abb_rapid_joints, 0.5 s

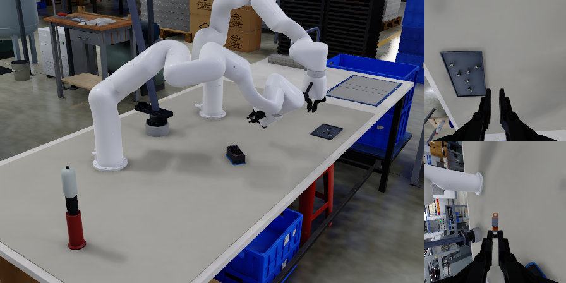R joints 24 53 20 70 32 91 -46, 400 132 126, -78 30 -55, 56 -6 -82, 9. L joints 6 10 -18 126 -5 46 -98, 515 444 112, -4 11 -99, -100 0 4, 13. Camera 1234 -1352 788, -52 75 -41, 82 58 2
T_ROB_R: MoveAbsJ [23.7,52.6,19.6,70.1,31.7,91.1,-46.0], vmax, fine, tool0;
T_ROB_R: g_MoveTo 8.9;
T_ROB_L: MoveAbsJ [6.3,10.1,-18.2,125.6,-5.1,45.8,-98.4], vmax, fine, tool0;
T_ROB_L: g_MoveTo 13.2;

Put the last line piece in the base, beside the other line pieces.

T_ROB_R: MoveAbsJ [25.0,36.6,17.6,86.1,9.7,80.1,-74.5], vmax, fine, tool0;
T_ROB_R: g_MoveTo 0.0;
T_ROB_L: MoveAbsJ [7.3,28.2,-22.4,109.5,-11.5,45.7,-80.0], vmax, fine, tool0;
